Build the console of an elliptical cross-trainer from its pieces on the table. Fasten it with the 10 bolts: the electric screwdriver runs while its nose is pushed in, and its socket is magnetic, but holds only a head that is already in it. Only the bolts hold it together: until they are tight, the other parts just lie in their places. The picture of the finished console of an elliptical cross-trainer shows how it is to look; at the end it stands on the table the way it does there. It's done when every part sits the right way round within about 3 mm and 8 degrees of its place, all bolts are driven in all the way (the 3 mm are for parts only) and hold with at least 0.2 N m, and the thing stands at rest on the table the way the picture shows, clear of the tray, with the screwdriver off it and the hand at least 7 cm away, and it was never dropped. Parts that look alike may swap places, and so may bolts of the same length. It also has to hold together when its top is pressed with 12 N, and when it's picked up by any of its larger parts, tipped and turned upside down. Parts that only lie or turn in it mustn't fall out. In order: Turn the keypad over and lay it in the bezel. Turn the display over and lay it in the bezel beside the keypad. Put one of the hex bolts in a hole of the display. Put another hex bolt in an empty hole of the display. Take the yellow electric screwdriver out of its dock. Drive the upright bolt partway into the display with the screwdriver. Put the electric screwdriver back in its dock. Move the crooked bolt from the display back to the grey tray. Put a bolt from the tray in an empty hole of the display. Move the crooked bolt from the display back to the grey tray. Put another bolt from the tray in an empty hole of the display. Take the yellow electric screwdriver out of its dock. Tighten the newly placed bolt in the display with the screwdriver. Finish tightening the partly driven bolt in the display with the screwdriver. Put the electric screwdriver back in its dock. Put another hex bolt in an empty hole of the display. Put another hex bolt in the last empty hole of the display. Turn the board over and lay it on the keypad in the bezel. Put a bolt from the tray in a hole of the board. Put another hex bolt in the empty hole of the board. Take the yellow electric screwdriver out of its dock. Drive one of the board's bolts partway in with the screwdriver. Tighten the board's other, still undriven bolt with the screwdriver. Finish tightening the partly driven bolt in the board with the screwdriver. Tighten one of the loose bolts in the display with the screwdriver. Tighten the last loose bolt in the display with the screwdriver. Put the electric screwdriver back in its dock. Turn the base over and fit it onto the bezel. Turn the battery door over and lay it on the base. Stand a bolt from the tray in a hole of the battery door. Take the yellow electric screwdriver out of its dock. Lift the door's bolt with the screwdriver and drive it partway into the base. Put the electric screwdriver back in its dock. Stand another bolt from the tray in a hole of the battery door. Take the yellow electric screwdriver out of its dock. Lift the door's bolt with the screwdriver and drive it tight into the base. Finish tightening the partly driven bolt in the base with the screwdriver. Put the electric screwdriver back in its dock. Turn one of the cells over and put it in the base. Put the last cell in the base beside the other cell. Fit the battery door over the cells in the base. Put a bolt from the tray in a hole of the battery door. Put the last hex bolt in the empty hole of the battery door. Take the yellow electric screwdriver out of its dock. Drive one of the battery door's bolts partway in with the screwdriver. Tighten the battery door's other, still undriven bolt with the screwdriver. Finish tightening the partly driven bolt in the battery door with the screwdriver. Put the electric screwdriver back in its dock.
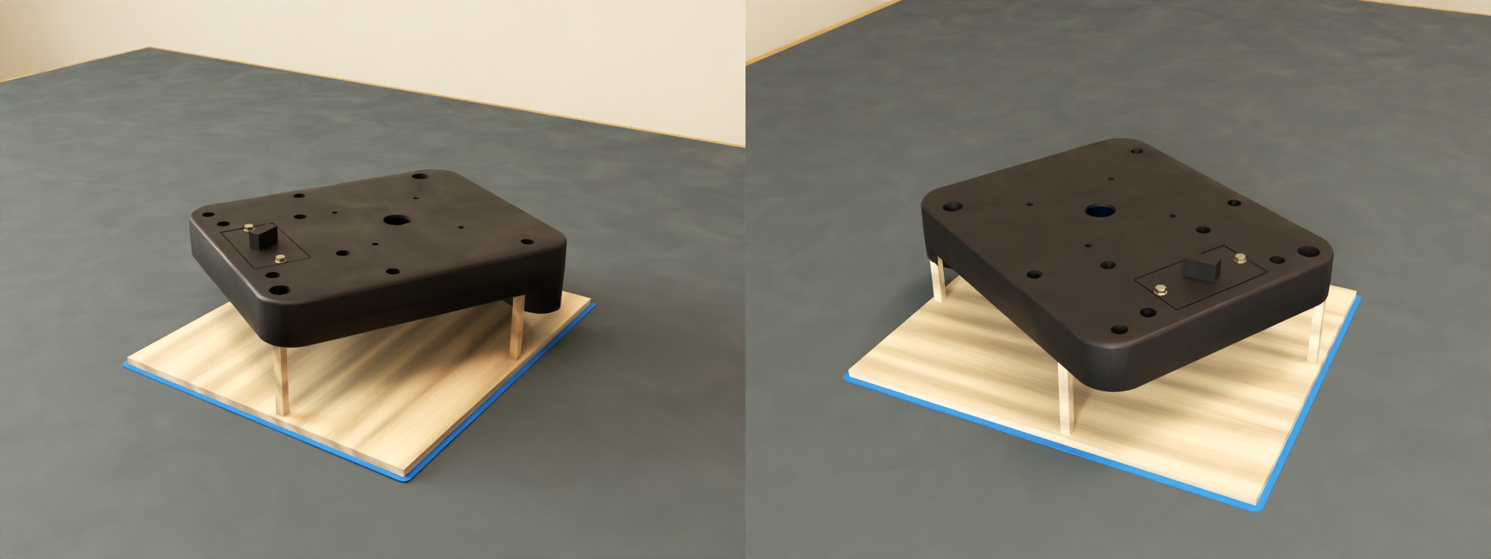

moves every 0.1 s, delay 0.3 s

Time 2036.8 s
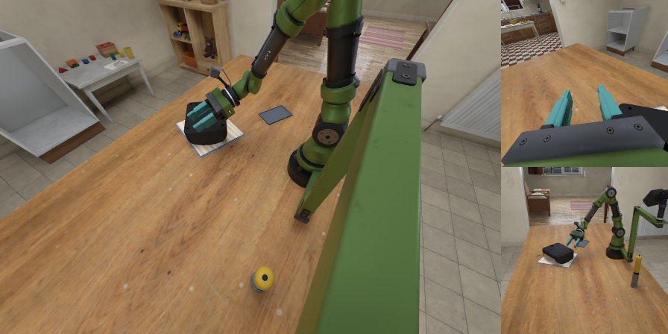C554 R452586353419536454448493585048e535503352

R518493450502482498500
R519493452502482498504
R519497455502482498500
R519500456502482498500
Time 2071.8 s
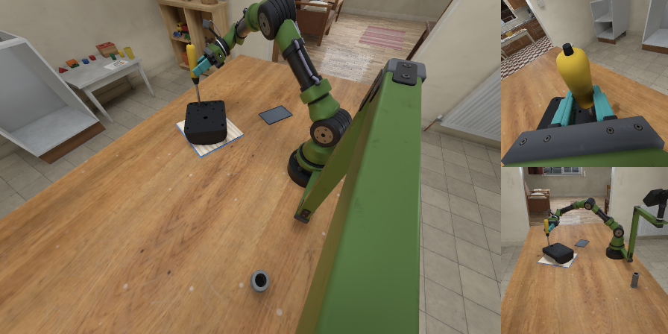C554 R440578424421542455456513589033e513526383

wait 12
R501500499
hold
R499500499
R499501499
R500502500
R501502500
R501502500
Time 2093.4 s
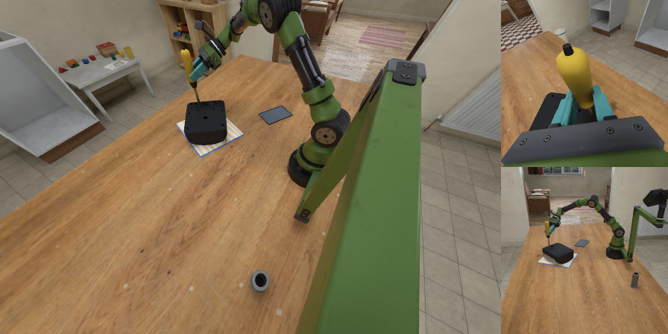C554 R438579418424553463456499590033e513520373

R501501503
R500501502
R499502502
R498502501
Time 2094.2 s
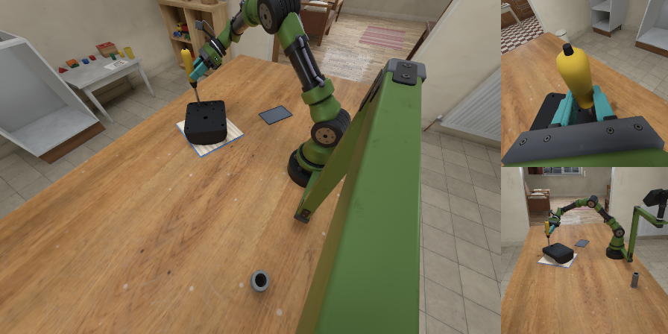C554 R438579418424553462456501590033e513521374

hold
R501501498500500500500
hold
R501501500
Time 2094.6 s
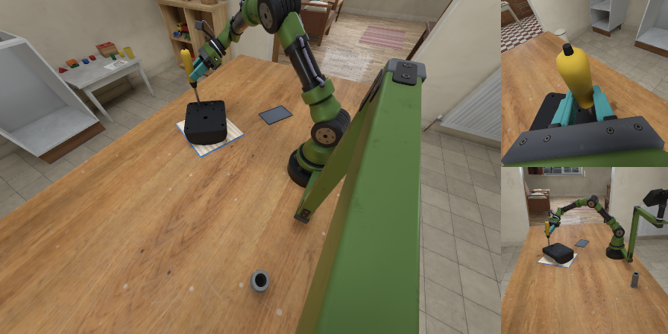C554 R438579418424553463456500590033e513520374

R500501501
R500501501
hold
R500501500
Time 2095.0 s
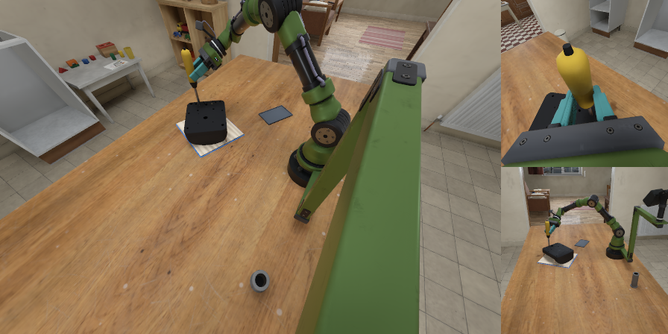C554 R438579418423552463456499590033e513520374

hold
R499501499
hold
hold
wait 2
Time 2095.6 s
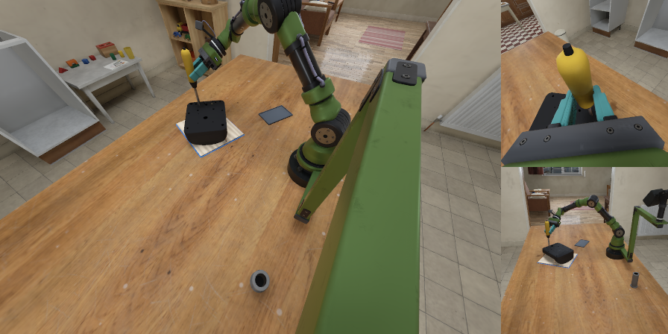C554 R438579418424553463456500590033e513520374

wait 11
R500502500
R501504500
R501505500
R501506500
hold
R501505499
hold
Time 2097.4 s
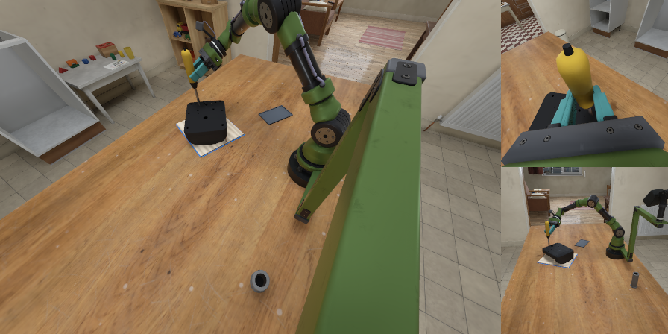C554 R438579418423552463456500590033e513520374

hold
hold
hold
hold
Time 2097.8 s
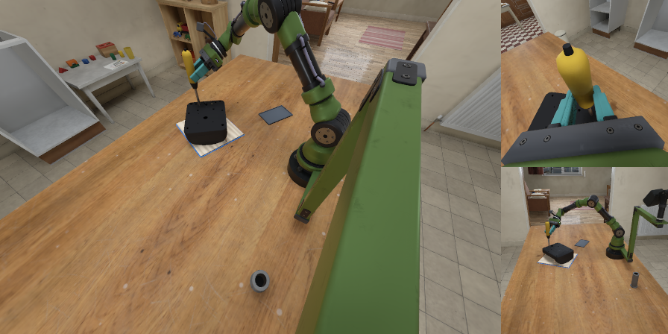C554 R438580418423552463456499590033e513520374

hold
hold
hold
hold
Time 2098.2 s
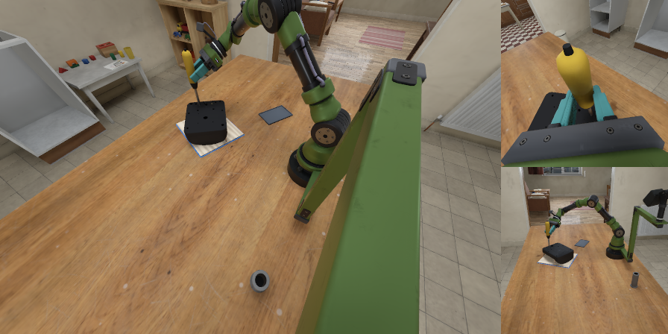C554 R438580418423552463456499590033e513520374

hold
R500502500
R500499501
R500499501
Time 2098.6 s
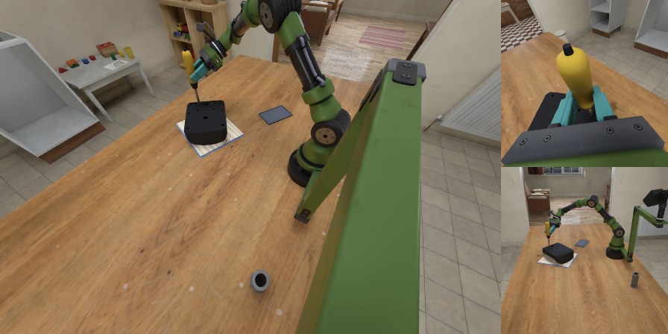C554 R438580418423552463456499590033e513520374

hold
hold
hold
hold
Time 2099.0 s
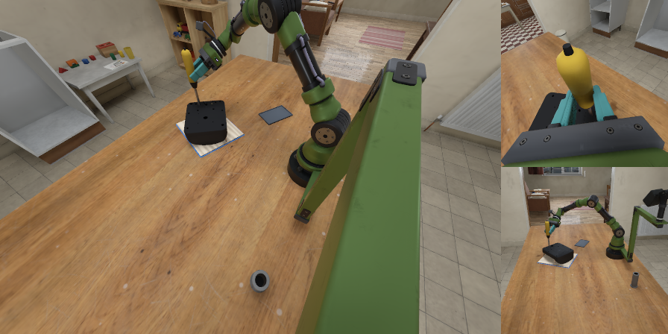C554 R438579418423552463456500590033e513520374

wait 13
R501503500
R501504500
R501505500
R501506500
hold
R501505500
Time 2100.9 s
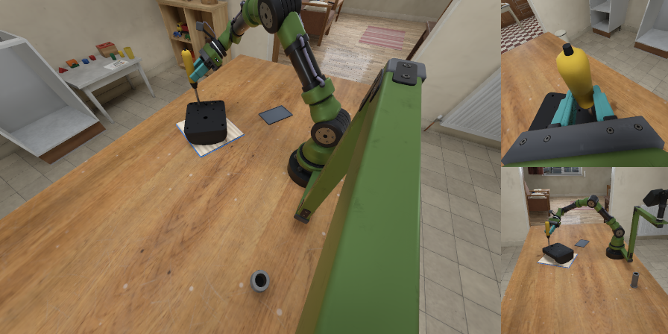C554 R438579418423552463456500590033e513520374

hold
hold
hold
hold
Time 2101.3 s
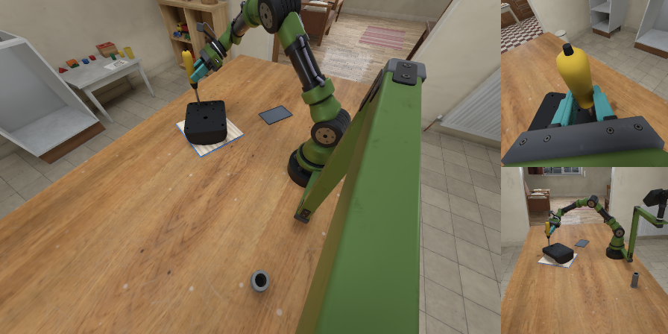C554 R438580418423552463456500590033e513520374

hold
hold
hold
R500504500
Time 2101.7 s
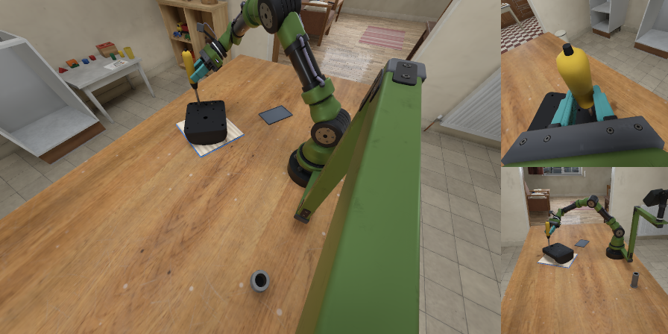C554 R438580418423552463456500590033e513520374

hold
hold
hold
R501505500
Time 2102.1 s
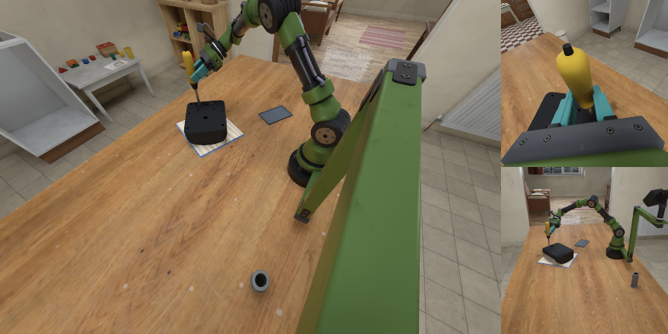C554 R438580418423552463456500590033e513521374

hold
hold
hold
hold
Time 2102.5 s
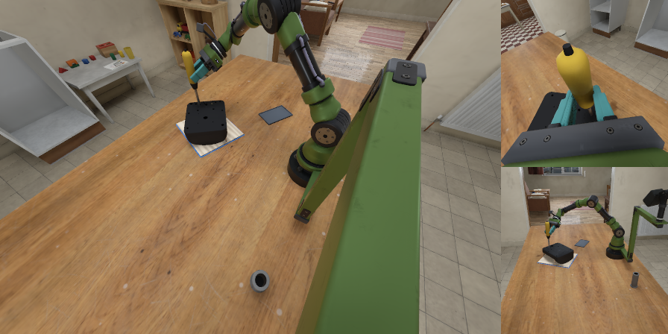C554 R438580418423552463456500590033e513521374

R500504500
hold
hold
hold
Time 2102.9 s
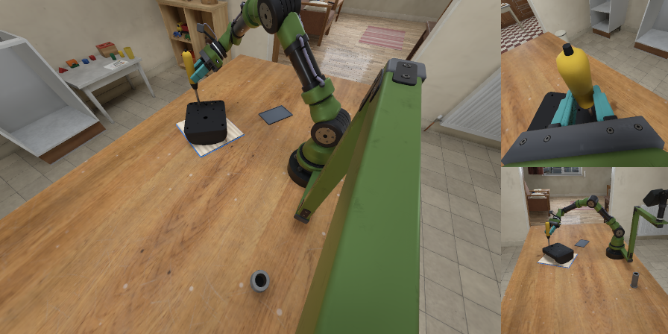C554 R438580418423552463456500590033e513521374

hold
R501505500
hold
hold
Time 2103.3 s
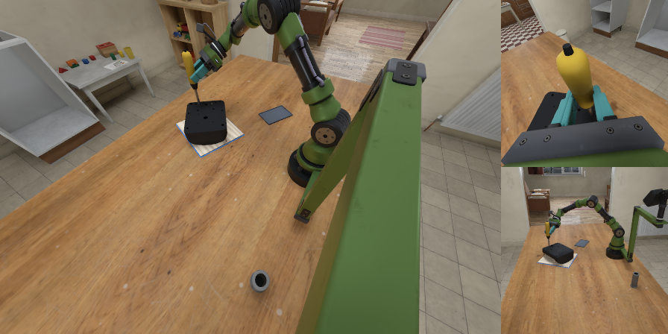C554 R438580418423552462456500590033e513521375

hold
hold
hold
hold
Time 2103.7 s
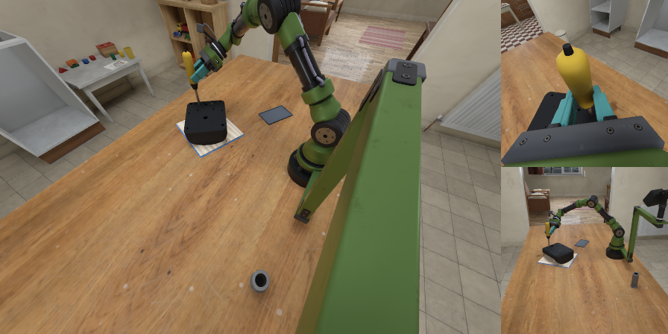C554 R438581418423552463456500590033e513521374

hold
hold
hold
hold
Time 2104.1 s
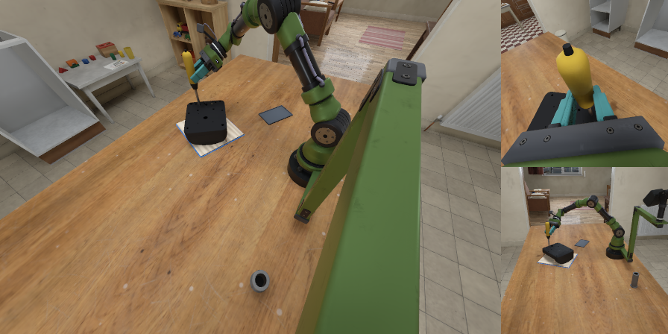C554 R438581418423552463456500590033e513521374

hold
hold
hold
hold
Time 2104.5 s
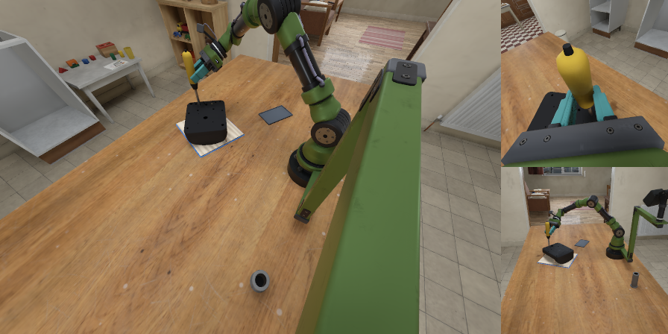C554 R438581418423552463456500590033e513521374

R501500500500499499500
R502489500500496500500
R502482500500495500500
R501483500
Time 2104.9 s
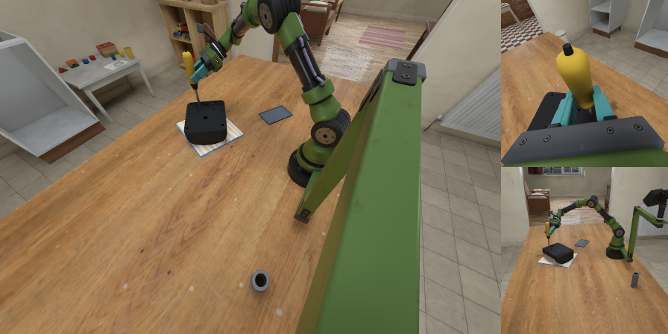C554 R438581418423552463456500590033e513521374

R499491500
hold
hold
hold
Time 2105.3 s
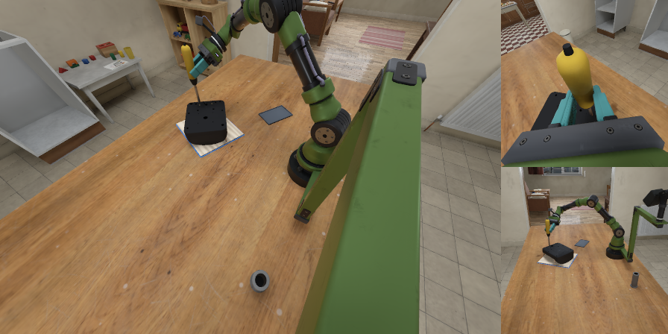C554 R439575418425552459452500588033e514520375

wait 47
R504499501
R509498502
R517499502500500500500
R522500501500500499500
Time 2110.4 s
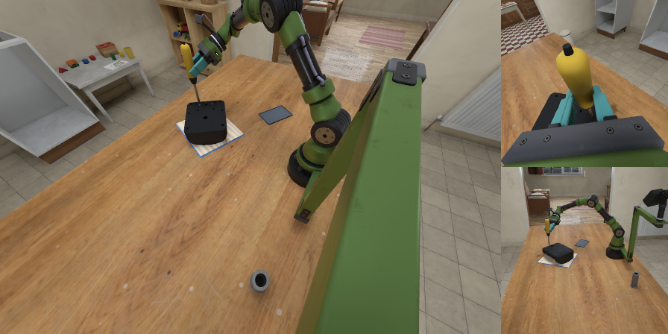C554 R439575418425552459452500588033e514520375

R521500501
R517499501
R513501502
R509502501
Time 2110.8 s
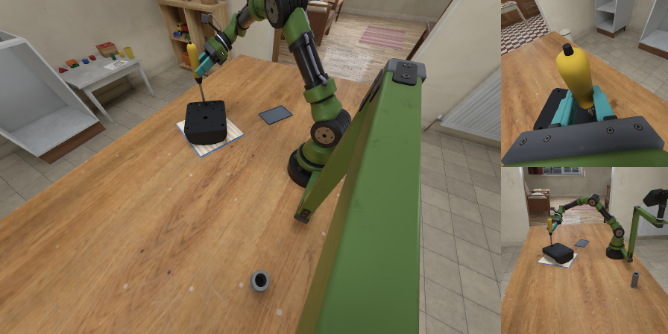C554 R445575419425552459452500588033e517518375

R505504501
R502504501500500499500
R501504501
R501503500
